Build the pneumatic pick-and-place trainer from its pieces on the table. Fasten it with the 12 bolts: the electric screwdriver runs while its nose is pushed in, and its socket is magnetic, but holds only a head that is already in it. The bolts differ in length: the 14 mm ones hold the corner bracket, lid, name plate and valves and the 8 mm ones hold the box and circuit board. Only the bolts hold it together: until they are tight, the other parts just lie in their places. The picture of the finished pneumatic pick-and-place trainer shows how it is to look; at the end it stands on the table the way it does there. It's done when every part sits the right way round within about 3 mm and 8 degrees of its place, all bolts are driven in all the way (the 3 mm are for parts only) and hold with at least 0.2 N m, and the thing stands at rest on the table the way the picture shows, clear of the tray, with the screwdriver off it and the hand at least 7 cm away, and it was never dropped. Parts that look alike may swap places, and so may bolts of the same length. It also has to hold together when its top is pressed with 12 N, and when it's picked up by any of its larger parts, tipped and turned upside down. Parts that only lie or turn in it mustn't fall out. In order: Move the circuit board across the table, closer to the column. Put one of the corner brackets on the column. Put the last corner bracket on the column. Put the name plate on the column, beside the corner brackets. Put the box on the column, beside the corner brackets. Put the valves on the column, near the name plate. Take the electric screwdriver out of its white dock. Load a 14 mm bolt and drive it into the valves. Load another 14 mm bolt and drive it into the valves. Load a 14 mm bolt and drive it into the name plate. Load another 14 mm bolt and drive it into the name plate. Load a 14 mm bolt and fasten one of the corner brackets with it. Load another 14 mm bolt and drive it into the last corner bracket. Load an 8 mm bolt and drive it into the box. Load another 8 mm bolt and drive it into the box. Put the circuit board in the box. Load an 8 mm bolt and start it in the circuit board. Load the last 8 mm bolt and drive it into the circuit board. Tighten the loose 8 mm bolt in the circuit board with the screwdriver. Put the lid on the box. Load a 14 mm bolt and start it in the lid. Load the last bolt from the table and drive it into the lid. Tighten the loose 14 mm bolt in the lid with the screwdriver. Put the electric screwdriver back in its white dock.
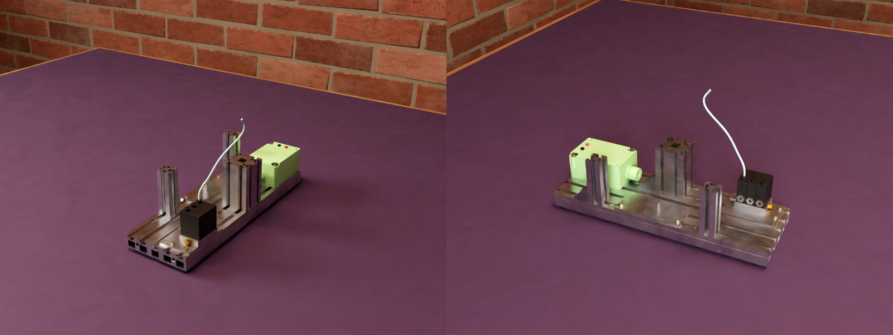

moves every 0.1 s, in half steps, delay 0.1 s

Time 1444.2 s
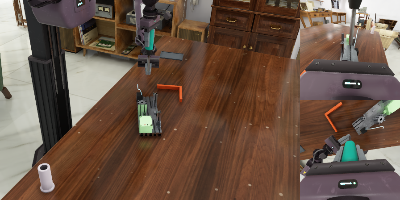C532 R501645599501600501455501411036e457552542 L501682598497511401400501503002e484611711

hold
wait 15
L497496500
hold
L497494497
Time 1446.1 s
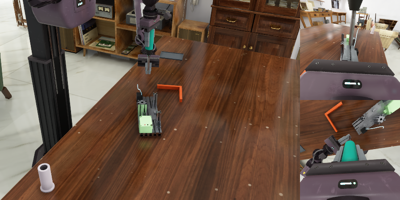C532 R501645599501600501455501411036e457552542 L501681598497511401400501503002e484611712

hold
hold
L497496500
L497496500497500500500
hold
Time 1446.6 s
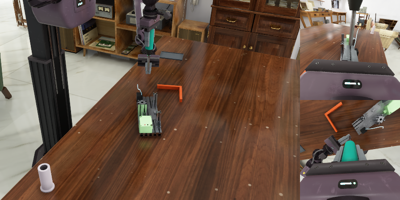C532 R501645599501600501455501411036e457551543 L501681598497511401400501503002e484610712

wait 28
R496500498
R496502498 L497498500
R496502498500486500500
R496500498500468500500 L497496500
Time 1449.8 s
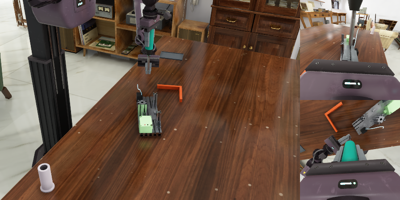C532 R501645599501600501456502410036e457551542 L501681598497511401400501503002e484611712

R496500498499458498500 L497494500
R494500500499458498500
R496500498498458501500
R496500498498458501500
